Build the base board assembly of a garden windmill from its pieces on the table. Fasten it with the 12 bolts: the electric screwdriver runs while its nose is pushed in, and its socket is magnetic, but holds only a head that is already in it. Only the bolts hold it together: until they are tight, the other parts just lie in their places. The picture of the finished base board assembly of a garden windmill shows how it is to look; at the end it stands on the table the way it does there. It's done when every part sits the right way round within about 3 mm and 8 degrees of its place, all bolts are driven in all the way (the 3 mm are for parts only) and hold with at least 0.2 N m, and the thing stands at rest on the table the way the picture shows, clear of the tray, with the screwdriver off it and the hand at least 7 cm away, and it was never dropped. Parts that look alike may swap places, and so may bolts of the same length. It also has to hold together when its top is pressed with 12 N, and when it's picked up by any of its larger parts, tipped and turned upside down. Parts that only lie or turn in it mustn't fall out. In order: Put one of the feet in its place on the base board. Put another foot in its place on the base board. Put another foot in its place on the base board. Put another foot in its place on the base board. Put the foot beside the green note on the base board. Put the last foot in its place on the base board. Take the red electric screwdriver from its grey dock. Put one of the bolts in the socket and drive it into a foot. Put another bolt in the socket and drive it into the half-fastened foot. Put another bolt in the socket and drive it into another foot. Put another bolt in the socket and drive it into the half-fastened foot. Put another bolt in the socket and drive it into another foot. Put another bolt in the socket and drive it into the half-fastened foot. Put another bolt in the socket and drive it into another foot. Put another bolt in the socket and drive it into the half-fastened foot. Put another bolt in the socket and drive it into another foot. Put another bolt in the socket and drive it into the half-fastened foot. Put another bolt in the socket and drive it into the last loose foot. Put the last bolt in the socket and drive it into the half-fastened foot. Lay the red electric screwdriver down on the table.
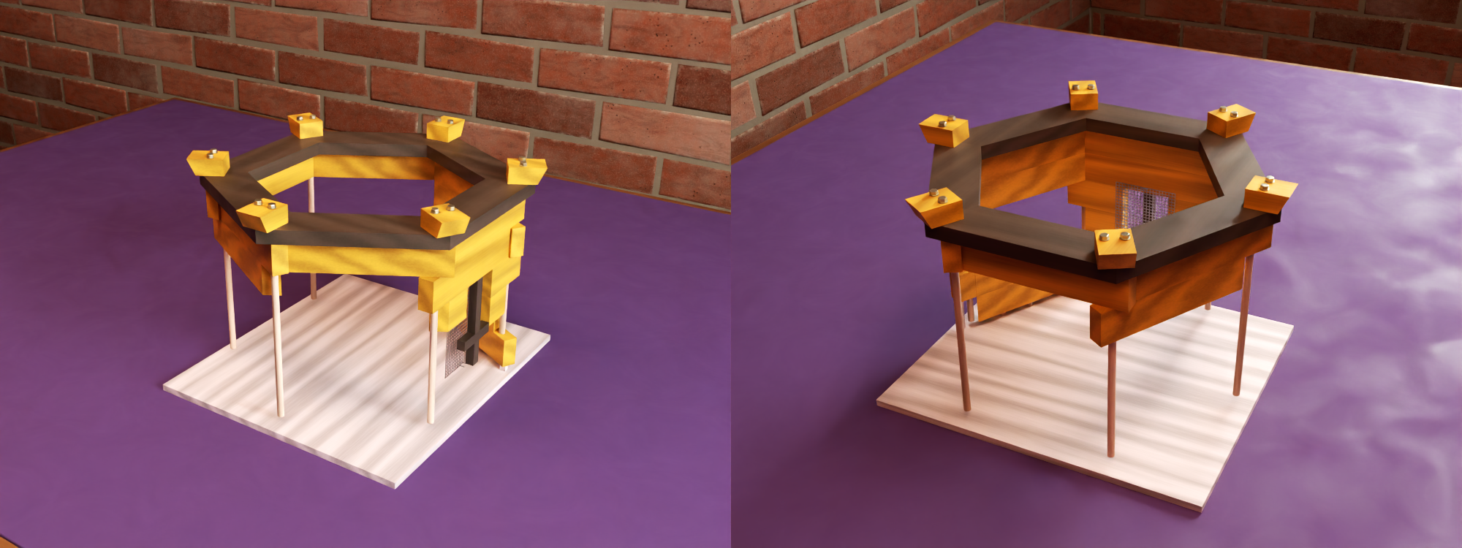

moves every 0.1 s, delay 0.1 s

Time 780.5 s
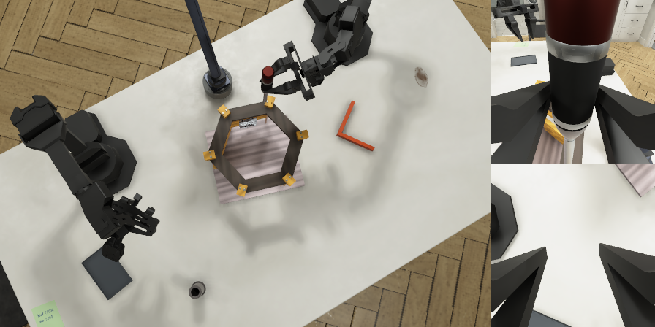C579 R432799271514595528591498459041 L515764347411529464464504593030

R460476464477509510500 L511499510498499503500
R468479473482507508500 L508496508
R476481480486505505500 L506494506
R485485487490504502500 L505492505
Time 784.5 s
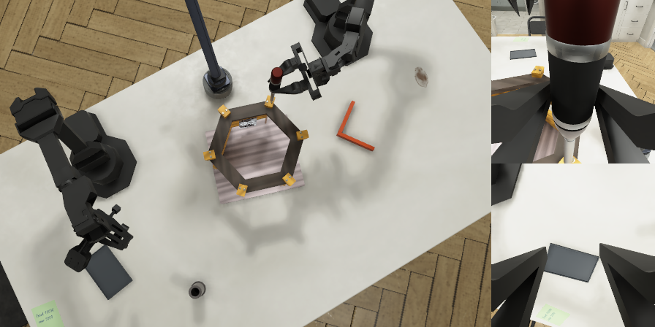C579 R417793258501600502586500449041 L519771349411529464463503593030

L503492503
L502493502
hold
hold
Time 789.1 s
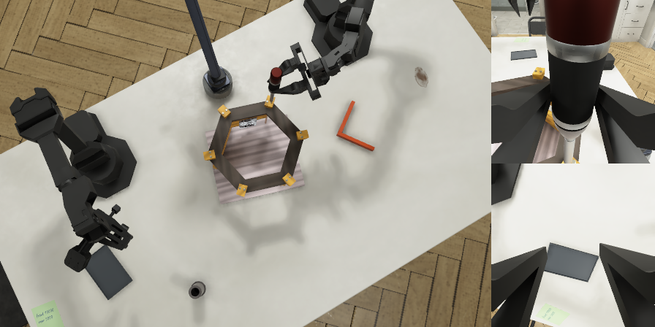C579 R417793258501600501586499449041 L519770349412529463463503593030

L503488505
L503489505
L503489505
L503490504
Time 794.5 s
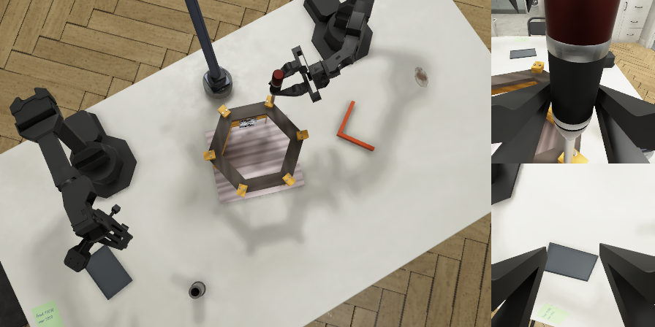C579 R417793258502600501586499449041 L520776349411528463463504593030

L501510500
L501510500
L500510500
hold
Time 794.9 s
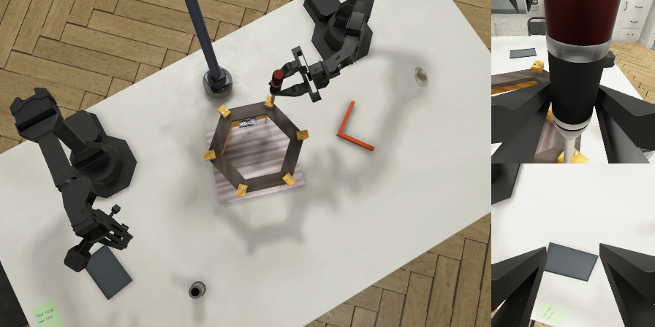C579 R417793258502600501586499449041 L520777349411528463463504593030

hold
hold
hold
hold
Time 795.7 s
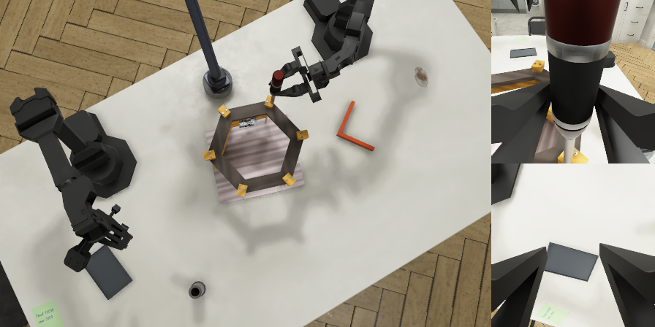C579 R417793258502600501586499449041 L520777349411528463462503593030

L500510500
hold
L500509501
hold
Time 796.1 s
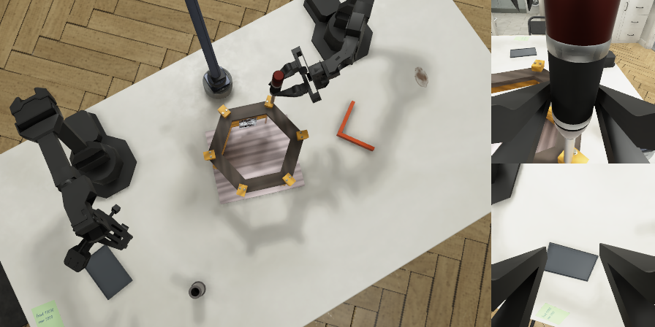C579 R417793258502600501586499449041 L520777349411528463462503593030

hold
hold
hold
L500508502
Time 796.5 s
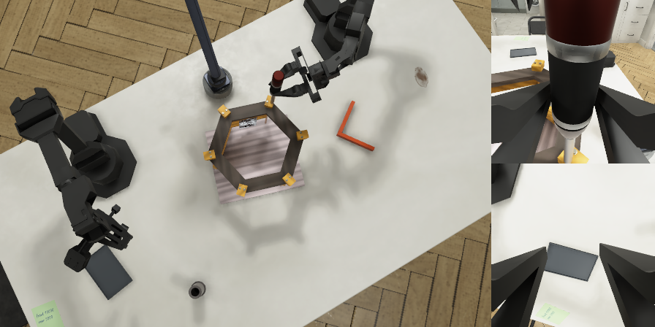C579 R417793258502600501586499449041 L520777349411528463462503593030

hold
L501508501
L501508501
hold
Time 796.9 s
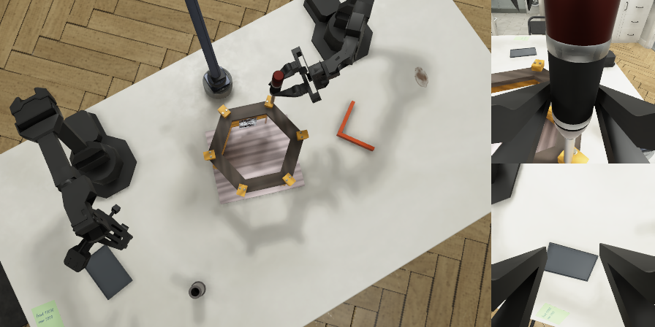C579 R417793258502600501586499449041 L520777349411528463462503593030

hold
hold
hold
hold
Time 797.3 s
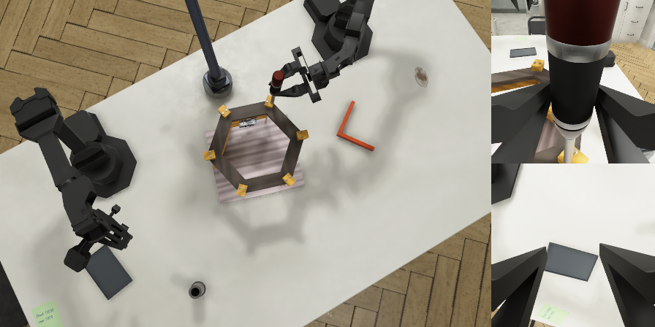C579 R417793258502600501586499449041 L520777349411528463462503593030

L500508500
hold
hold
hold
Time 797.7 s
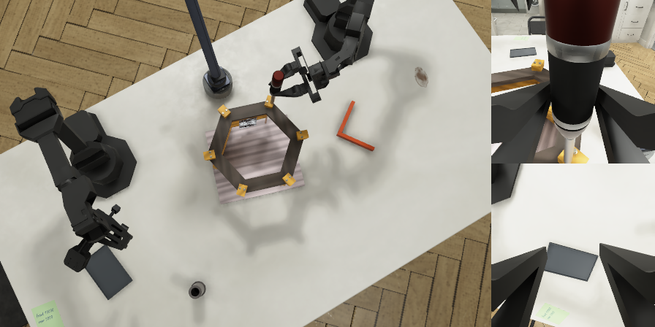C579 R417793258502600501586499449041 L520778349411528463462503593030

hold
hold
hold
L500508501
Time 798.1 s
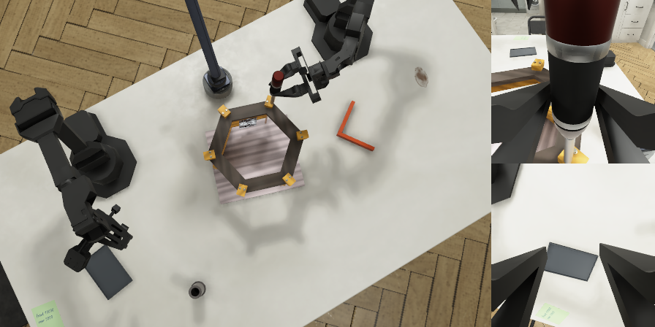C579 R417793258502600501586499449041 L520778349411528463462503593030

hold
hold
L500507501
hold
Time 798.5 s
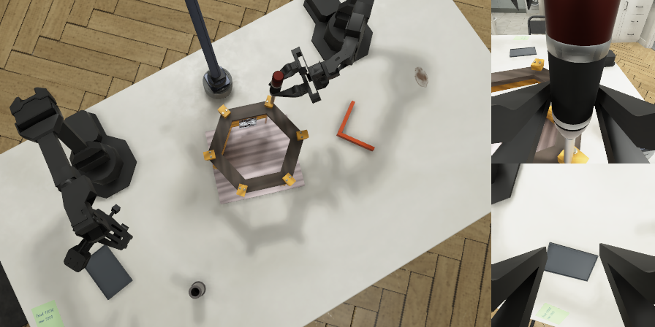C579 R417793258502600501586499449041 L520778349411528463463503593030

L500506502
L500507502
hold
hold
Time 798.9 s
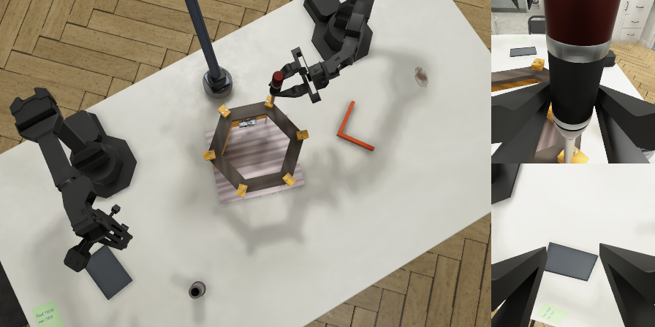C579 R417793258502600501586499449041 L520778349411528463462503593030

L500507502
hold
hold
hold
L501508501
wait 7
L501507501
L501495501499499499500
L500480502497497501500
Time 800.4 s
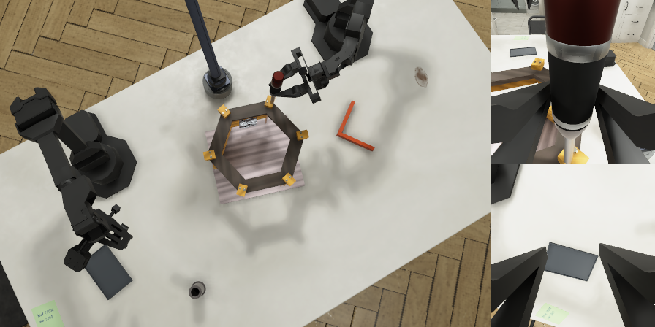C579 R417793258502600501586499449041 L520778349411528463462503593030

L500475502
L499478502
L500476502
L500474503496499503500
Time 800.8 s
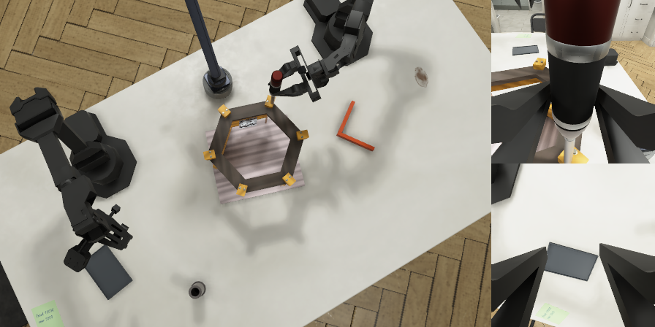C579 R417793258502600501586499449041 L520777349413530461461504592030

L500470503
L500468503
L500466503
L500465504
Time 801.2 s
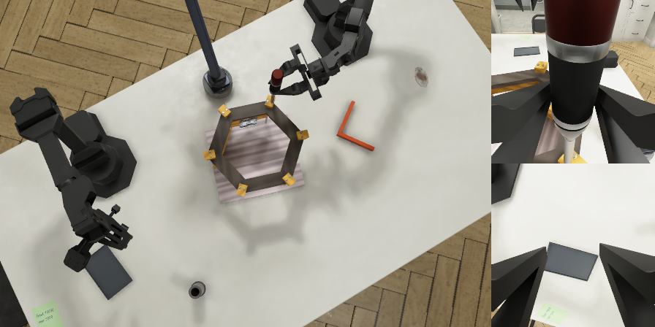C579 R417793258502600501586499449041 L520774349413529461460503591030

L500466505496501503500
L500468506
L500472506
hold
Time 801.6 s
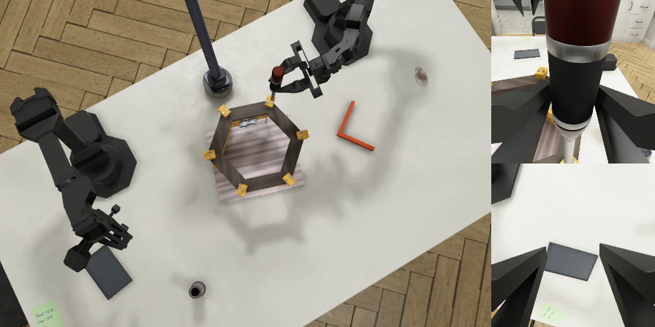C579 R417793258502600501586499449041 L520769349412529461460503592030

hold
hold
hold
hold
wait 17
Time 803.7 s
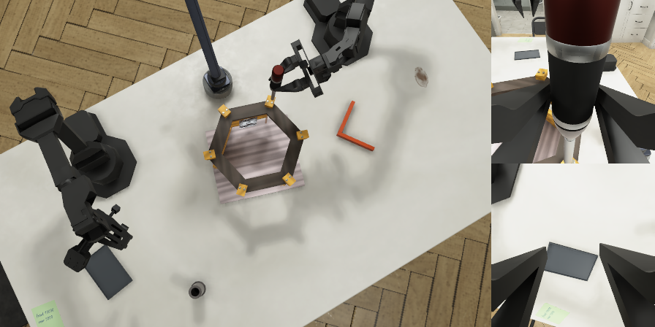C579 R417792258502600501586499449041 L520768349412529461460503592030

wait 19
L500482504
hold
hold
hold
hold
hold
hold
hold
hold
hold
hold
hold
hold
hold
hold
hold
hold
L502482504496500502500
L510482503497499499500
L520485503498497495500
L535499501501495490500
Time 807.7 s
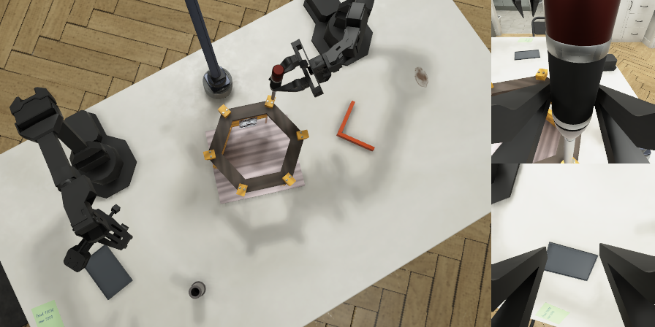C579 R417792258502600500586499449041 L520768349413530461461503592030

L547515501503493485500
L555527502505492482500
L558535504508491480500
L559538507509490480500
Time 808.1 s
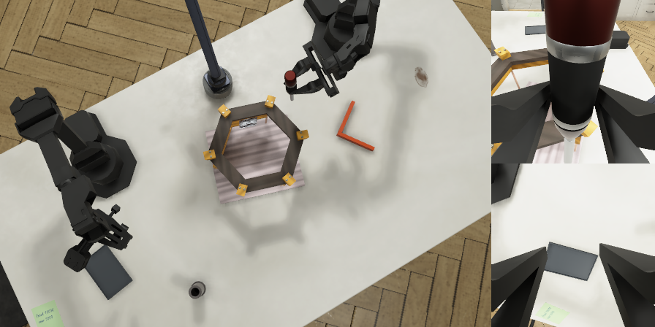C579 R417792258502600500586499449041 L533774348421545458455504589030

L558539509510490481500
L558540509511489481500
L559541510512489482500
L559542510514489482500
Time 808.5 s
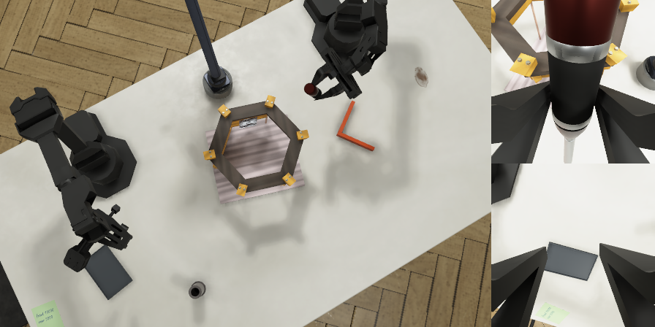C579 R417792258502600500586499449041 L552790350438567458447504585030

L559543511515489482500
L560543512516488482500
L561544513517488483500
L562541515518487483500
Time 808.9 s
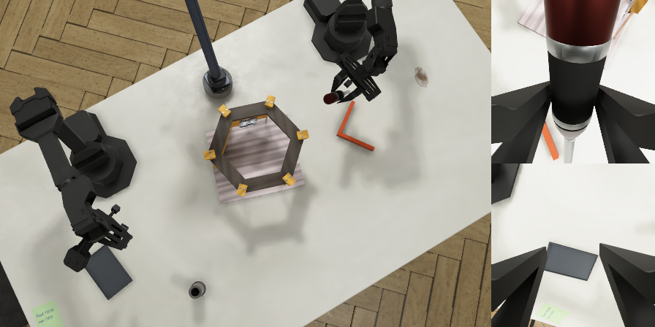C579 R417792258502600500586499449041 L571804353459584465437502578030

L562538516518487483500
L561536517519488483500
L561536518519489483500
L561537520519489484500
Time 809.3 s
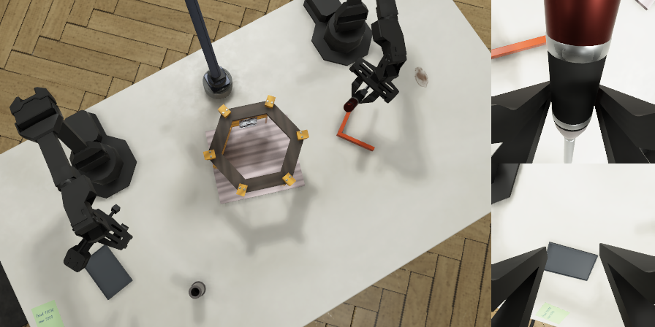C579 R417792258502600500586499449041 L590818358480596479427500568030

L561539522519489484500
L560540522519490484500
L558541522519492484500
L555540522518494485500
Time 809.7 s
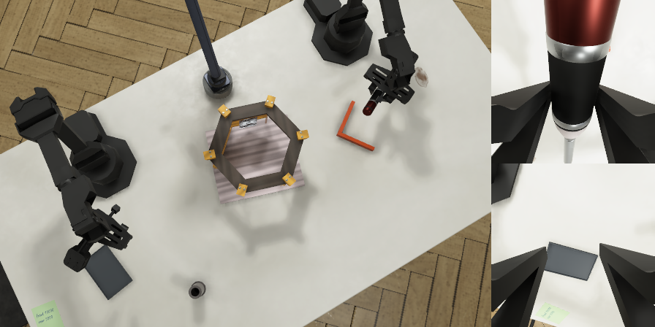C579 R417792258502600500586499449041 L610831365499600500419499558030

L549540522516495487500
L538539517512497491500
L526537512508498494500
L514531506
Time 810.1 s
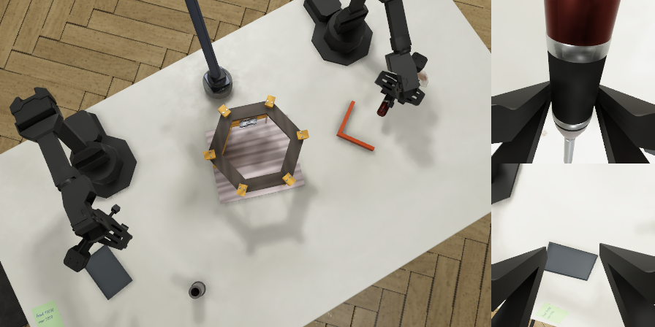C579 R417792258502600500586499449041 L625845371512597519415500552030

L507524503
L504515501
L503510500
L502506500
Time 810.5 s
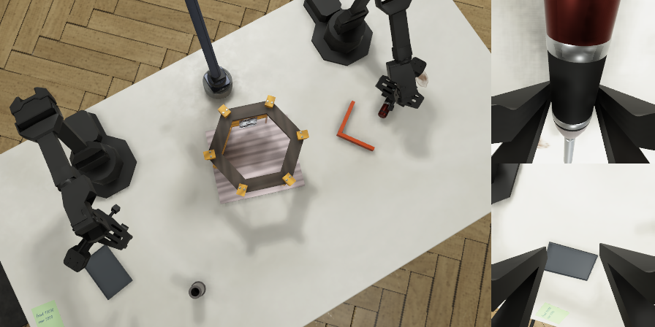C579 R417792258502600500586499449041 L629854373514596523415500552030

L502505500
L501505500
L501505500
hold
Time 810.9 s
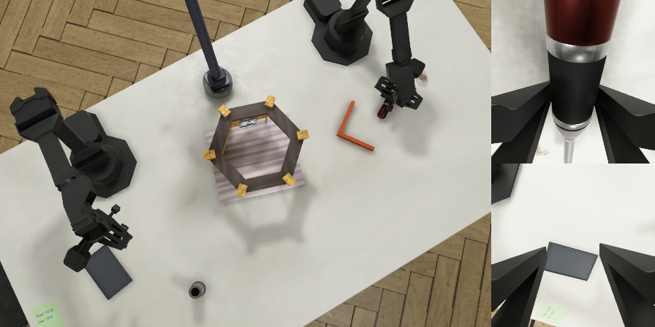C579 R417792258502600500586499449041 L629856373514596523415500552030

hold
hold
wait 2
L502500499500500499526
L502499500
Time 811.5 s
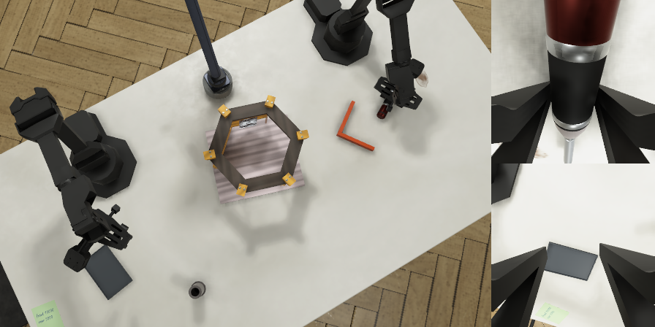C579 R417792258502600500586499449041 L629857374514596523414500552030

hold
L503498499
L506494495497500499500
L506483489495501498500
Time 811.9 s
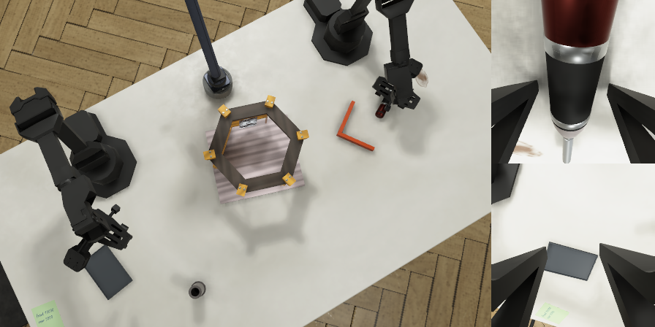C579 R417792258502600500586499449041 L627857374514596525414499551053

L505470483
L501459481
L497455483
L495456485496501499500
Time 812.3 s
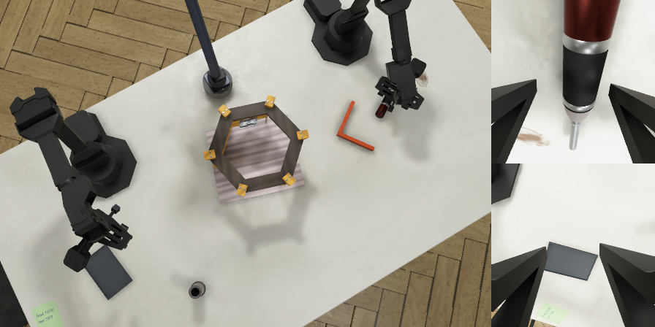C579 R417792258502600500586499449041 L628850371514596523414500552056

L496459487
L498465488
L499472490
hold
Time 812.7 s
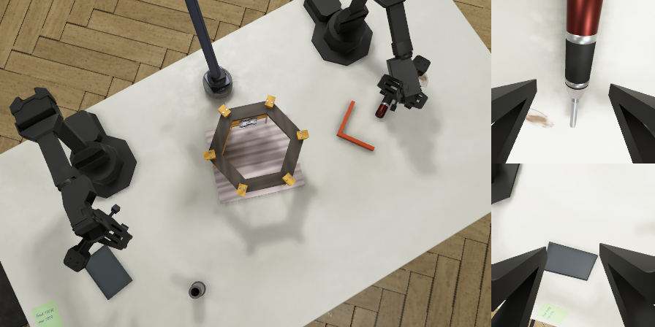C579 R417792258502600500586499449041 L626840369514596523415500552056

L501486494
hold
hold
hold
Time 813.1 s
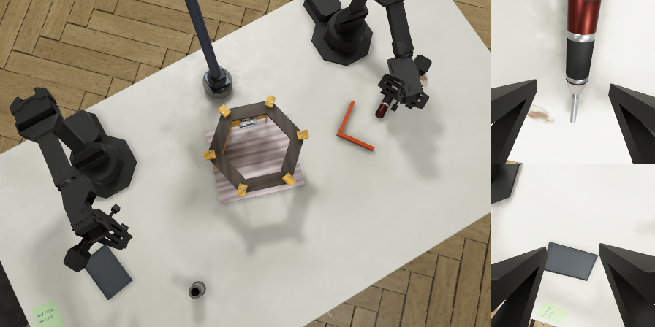C579 R417792258502600500586499449041 L626839368514596523415500552056

hold
hold
hold
hold
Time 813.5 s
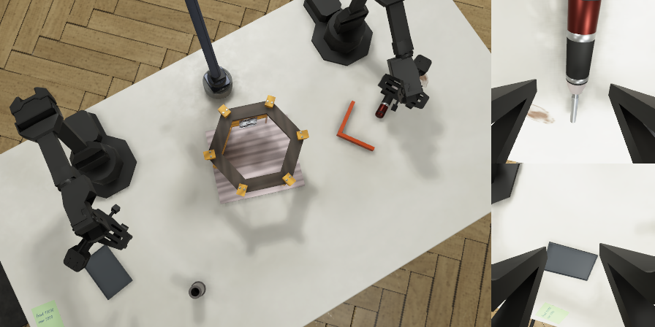C579 R417792258502600500586499449041 L626839368514596523415500552056

hold
hold
hold
hold
